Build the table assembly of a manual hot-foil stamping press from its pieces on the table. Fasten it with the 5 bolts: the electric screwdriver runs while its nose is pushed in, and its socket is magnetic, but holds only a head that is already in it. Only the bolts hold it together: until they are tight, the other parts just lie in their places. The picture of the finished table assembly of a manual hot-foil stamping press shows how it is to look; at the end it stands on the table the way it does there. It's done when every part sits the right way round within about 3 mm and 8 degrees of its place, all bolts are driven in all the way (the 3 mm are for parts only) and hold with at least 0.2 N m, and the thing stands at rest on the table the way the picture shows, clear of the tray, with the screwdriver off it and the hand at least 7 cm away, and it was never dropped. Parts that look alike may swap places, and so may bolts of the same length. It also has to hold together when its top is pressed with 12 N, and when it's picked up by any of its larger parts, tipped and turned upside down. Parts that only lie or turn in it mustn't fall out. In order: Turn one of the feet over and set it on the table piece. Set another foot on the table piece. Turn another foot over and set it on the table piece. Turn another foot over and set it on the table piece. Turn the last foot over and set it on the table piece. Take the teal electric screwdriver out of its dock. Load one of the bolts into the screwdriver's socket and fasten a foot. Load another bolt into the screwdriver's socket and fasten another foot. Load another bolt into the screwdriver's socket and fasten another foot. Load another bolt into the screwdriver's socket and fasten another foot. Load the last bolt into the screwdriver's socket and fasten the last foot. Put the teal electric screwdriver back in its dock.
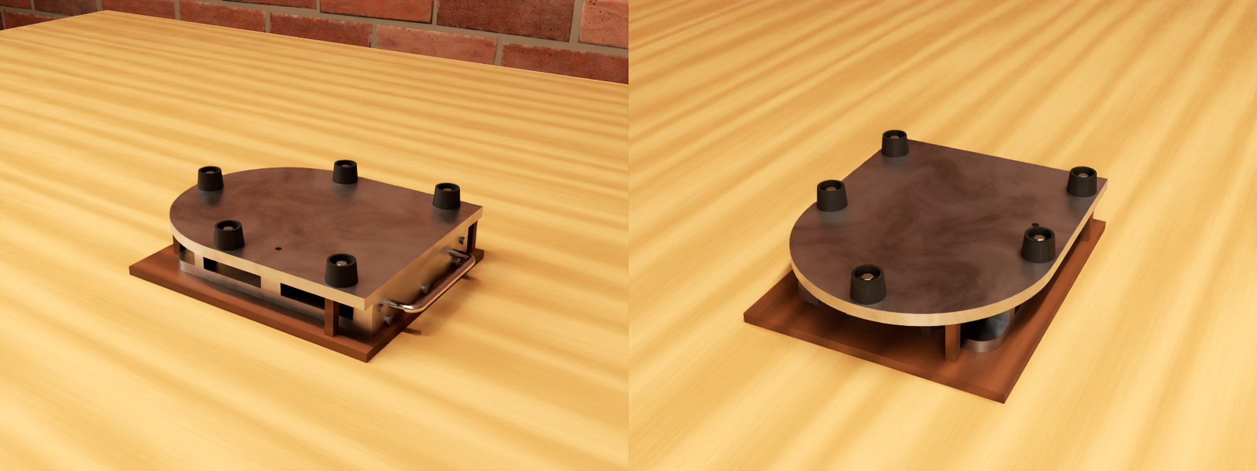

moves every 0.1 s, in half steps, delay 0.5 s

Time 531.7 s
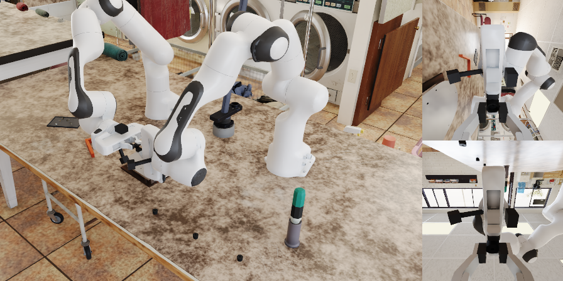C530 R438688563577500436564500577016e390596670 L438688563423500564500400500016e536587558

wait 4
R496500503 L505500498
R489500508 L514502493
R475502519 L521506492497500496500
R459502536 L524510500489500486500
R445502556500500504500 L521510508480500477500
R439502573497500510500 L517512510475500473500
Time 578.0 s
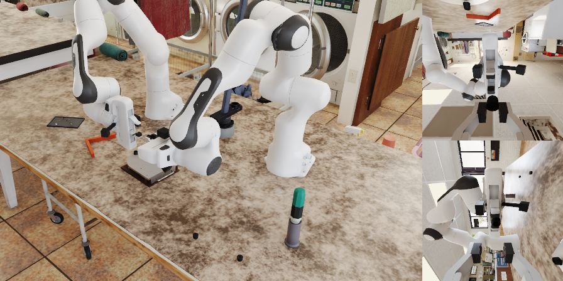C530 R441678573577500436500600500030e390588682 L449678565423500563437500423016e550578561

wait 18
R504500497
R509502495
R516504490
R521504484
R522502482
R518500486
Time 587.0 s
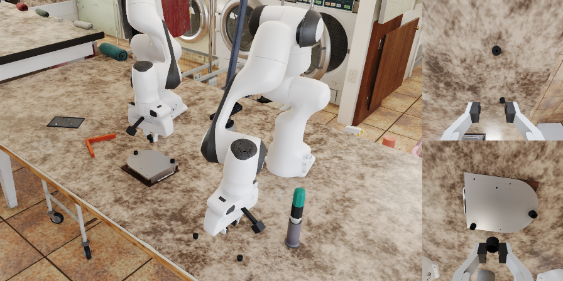C530 R448698590502600499419502559015e434572678 L521710478495600505433500426033e555580554

R502524505
R500512500 L500500500
hold
hold
hold
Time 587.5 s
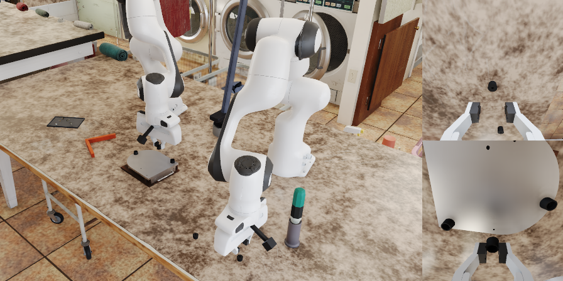C530 R453713601500600500417500555015e433575672 L526718471500600500433500426033e553585548

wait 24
R499502502
R496510503
R496516503
R497516501
R500512500
R500510500
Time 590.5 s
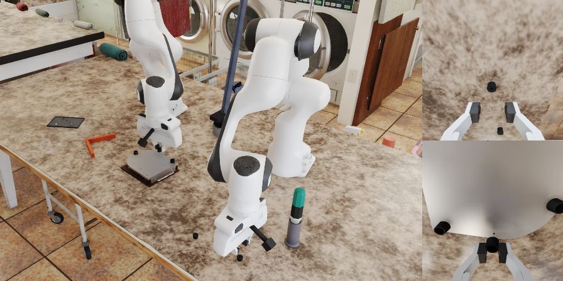C530 R453715601501600500416500555015e432576670 L526718471500600500433500426033e553585548

R500508500
hold
R500502500500500500515
hold
hold
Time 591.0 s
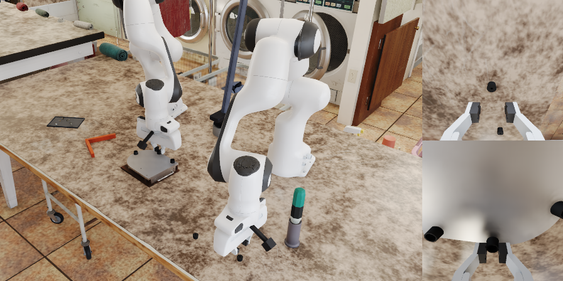C530 R452718601501600500416500555015e431578667 L526718471500600500433500426033e553585548

hold
hold
hold
hold
hold
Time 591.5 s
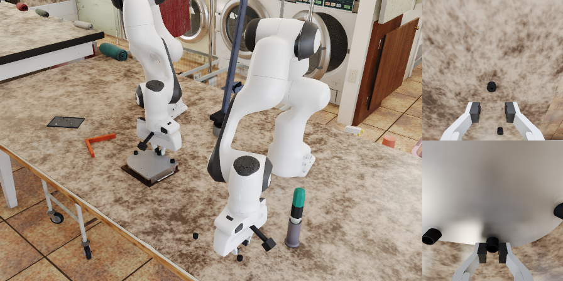C530 R452719601501600500416500555027e431578667 L526718471500600500433500426033e553585548

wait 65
L500506500
L500516500
L502528501
L502540501
L501542503
L501534503
L500518500
hold
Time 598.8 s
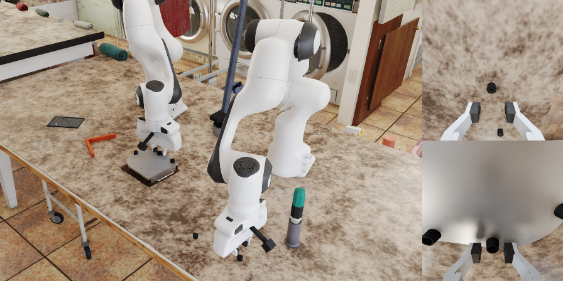C530 R452719601501600500416500555030e431578667 L526720471500600500433500426033e553586547

hold
L500498500500500500467
hold
hold
hold
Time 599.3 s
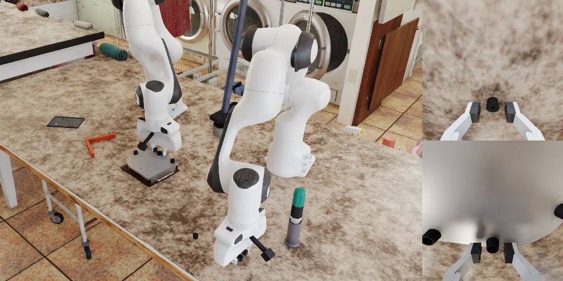C530 R452719601501600500416500555030e431578667 L526729472500600500433500426033e551591542

hold
hold
hold
hold
hold
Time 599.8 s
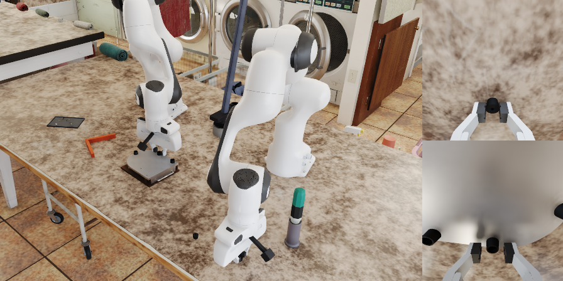C530 R452719601501600500416500555030e431578667 L526729472500600500433500426017e551591542

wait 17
R500496500 L499496502
R500486500 L499488502
R497472496 L495474506
R492448485 L482456520503500504500
R483430470500502500500 L463446536505500507500
R475418455500506500500 L449448551513500515500
R470416446500508500500 L441456563521500521500
R472420442495506496500 L442462561525500527500
R479434448491506487500 L444468557526500530500
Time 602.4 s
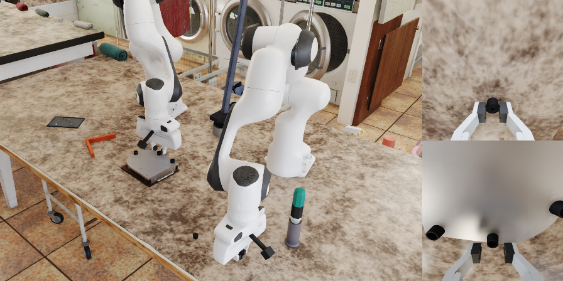C530 R452715601501600500416500555030e432575672 L526725473500600500433500426017e552587546

R487456463485504480500 L447470555526498530500
R496474476479502474500 L449468555526498530500
R498482481476502471500 L448468557527500531500
R497484483476502471500 L450468558527500531500
R498484481476502471500 L448468557526500530500
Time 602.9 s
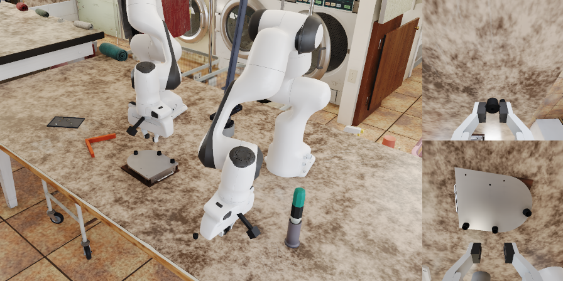C530 R446696590502600499419502558030e434571680 L513713486485598512433499426017e556580553

R499484479476502471500 L446468556526500530500
R496486480476504471500 L445472556528500529500
R496488480478502472500 L443470555528498529500
R496488480478502472500 L442470556526498530500
R496486480479502470500 L444470557526500530500
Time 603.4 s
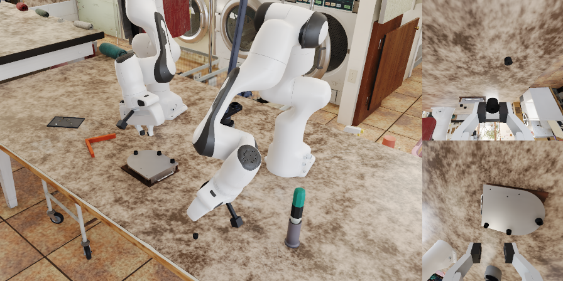C530 R444687582528594478425535556030e435570684 L498704502457584535434498425017e560577557

R497486479477502469500 L446468556526500530500
R495490478477500469500 L449468555526500530500
R495490478477500469500 L449468555526500530500
R492490479479502470500e453516486 L447470555528500529500
R491490478479502470500 L448466553528498529500
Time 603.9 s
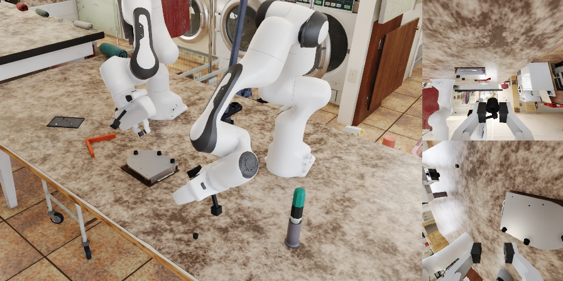C530 R443684576550576458440565546030e430570683 L483696517438560551436498424017e560577557

R492492479477500469500 L448466553526498530500e499516475
R494492480477500469500 L445464556526500530500
R494492480477500469500 L440466560524500525500
R494492480477500469500 L440470560516500517500
R497494479477500469500 L445478554510500511500
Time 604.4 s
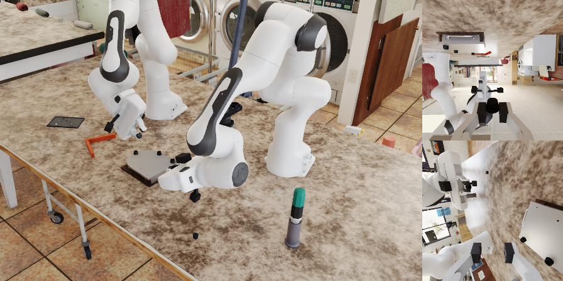C530 R442681570567549444461587530030e420574679 L469687532426529561436499423017e559579554

R500494473480500473500 L462488537
R507496472484500479500 L479496521
R512498475491500487500 L491500509
R515500483
R509500491
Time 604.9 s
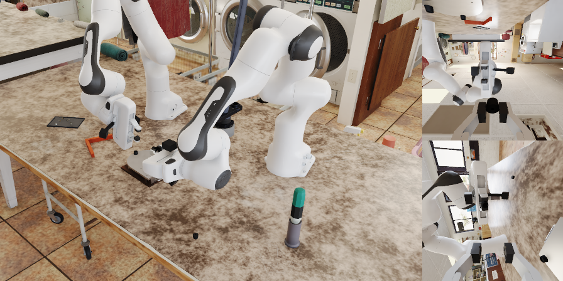C530 R441678564576516437487599510030e405582674 L454679548423502564436500423017e556582551

hold
hold
hold
hold
hold
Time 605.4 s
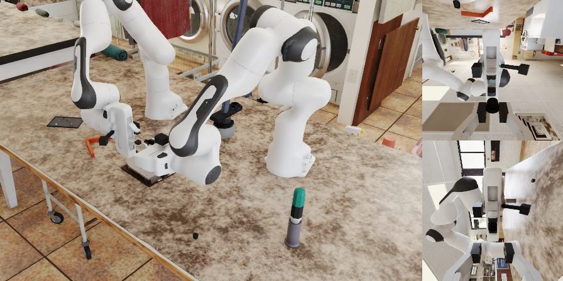C530 R443677558577500436500600500030e399589669 L449678552423500564436500423017e554582551

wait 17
R506500496
R511498490
R519498484
R525500481
R525500481
R517500484
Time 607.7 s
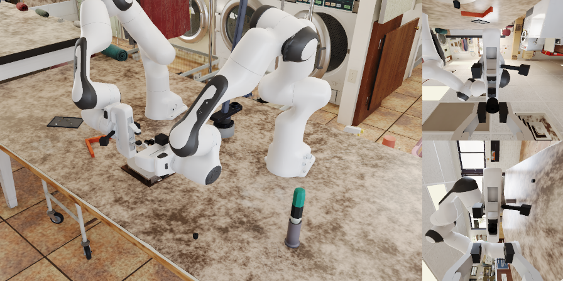C530 R443678558577500436500600500030e399589669 L450678552423500564436500423017e554582551

R512502488
R509500491
hold
R501500498
R502500501500500500470
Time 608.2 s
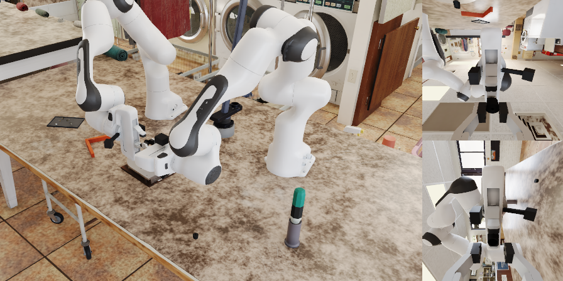C530 R448677553577500436500600500030e400591666 L449678552423500564436500423017e554582551

hold
R500500500
hold
hold
hold
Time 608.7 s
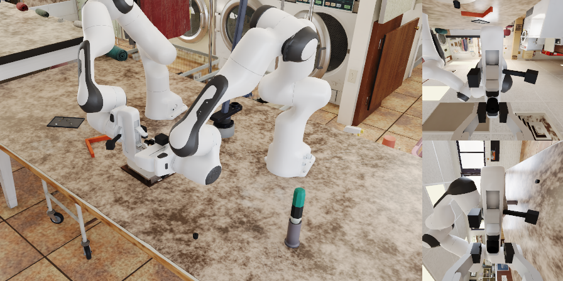C530 R450678552577500436500600500026e400591665 L450678552423500564436500423017e554582551

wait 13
L500500500500500500515
hold
hold
hold
hold
hold
hold
hold
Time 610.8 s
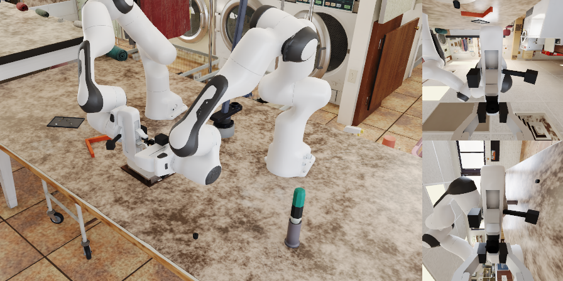C530 R449678552577500436500600500016e400591665 L449678552423500564436500423025e554582551

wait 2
R497500501 L503500499
R489502508 L511500492
R481506516501500503500 L521504479498500499500
R475516524507500512500 L536510462495500497500
R474524525513500519500 L545516453490500493500
R480524524519500525500 L543520452481500484500
R486524520522500528500 L535522459475502479500
R492522516523498531500 L530524461471502477500
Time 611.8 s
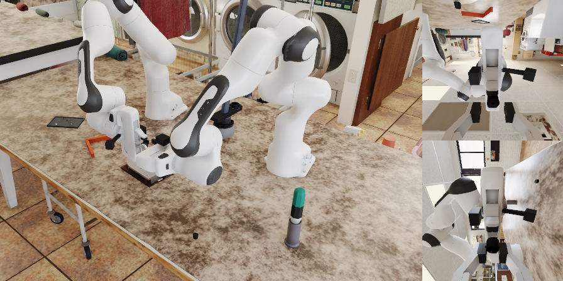C530 R448678553577500436500600500016e400591665 L451678551423500564436500423032e555582551

R492526516523498531500 L527528462471502477500
R490526517520498532500 L524526463471502477500
R489526519520500532500 L524524463469504476504
R489526519523500531500 L524524463469504476500
R490526520523498531500 L525524461470504475500
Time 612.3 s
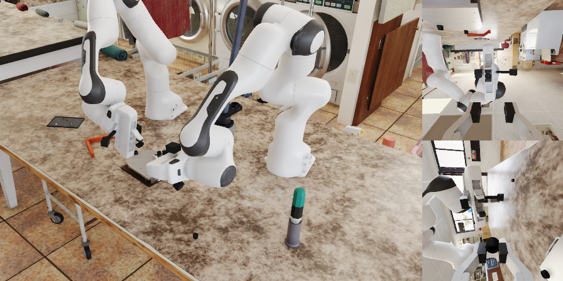C530 R443684559574525438480597515016e406585669 L461683539424519563436496424032e558580553

R491526518523498531500 L524526463472504475500
R492526516521498530500 L523526460472504475500
R492524516521498530500 L524528463472506475500
R490524517523498531500 L524526465470506475500
R488524516523498531500 L525528466470506475500
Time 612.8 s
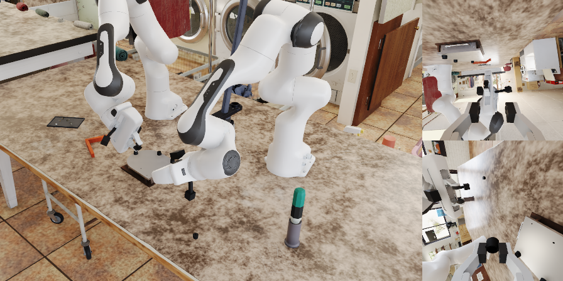C530 R440692565562559449452581535016e416579670 L469690528435552554432489428036e558576559

R488524516521498530500 L526526464472506475503
R488524516521498530500 L527528462472506475500
R488522516521498530500 L527526462473506474500
R489524519521498530500 L524526463473508474495
R491526518524498529500 L525524461473508474500
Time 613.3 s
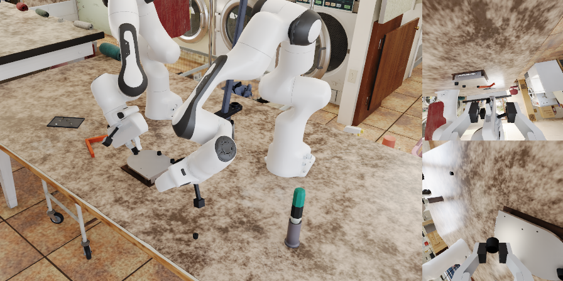C530 R437698569543583465432556548016e423578669 L476697518451577541426488434036e557576561

R491526518524498529500 L527524462473508474500
R490528517522498528500 L529526463473508474505
R489536515519498525500 L524528463475508474500
R489540513515498520500 L524532463476508475500
R496538509508498511500 L526542464482506478500
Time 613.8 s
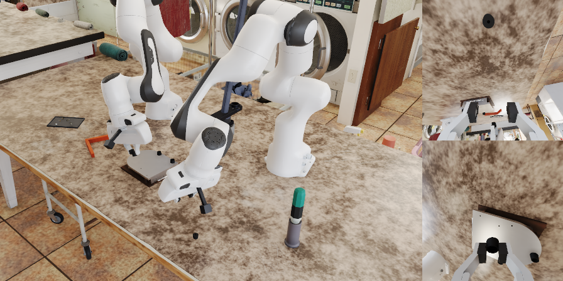C530 R433704574519597484420525555016e431578666 L484704507473594523419491442039e553577560

R501528503 L524548467485504484514
R502516501 L517542479
L507526490496500498487
L501512498
L500504500
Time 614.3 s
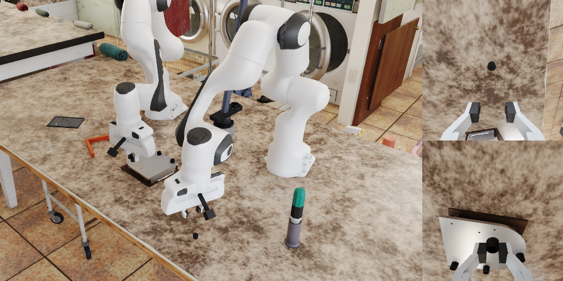C530 R431713577500600500417500556016e436582661 L491712497496600503414498449034e547581558

hold
hold
hold
hold
hold
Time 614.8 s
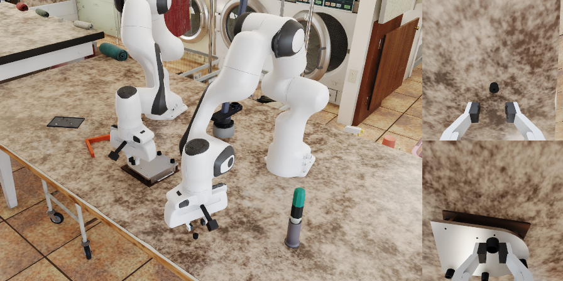C530 R431715577500600500417500555016e436583659 L494719494500600500414500449034e544584555

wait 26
R499502502
R498508504
R497514507
R497516507
R500512504
R501508503
R500504500
hold
R500500500500500500515
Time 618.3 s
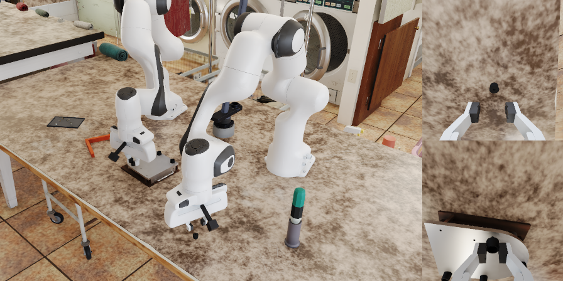C530 R430717579500600500417500556016e436583659 L494719494500600500414500449034e544584555

R500500500500500500514
R500500500
hold
hold
hold
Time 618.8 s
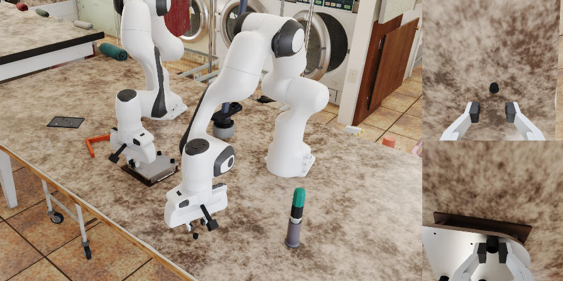C530 R430719579500600500417500556016e436584658 L494719494500600500414500449034e544584555

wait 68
L499508502
L497518501
L495532502
L495540502
L496540503
L497530501
L498516499
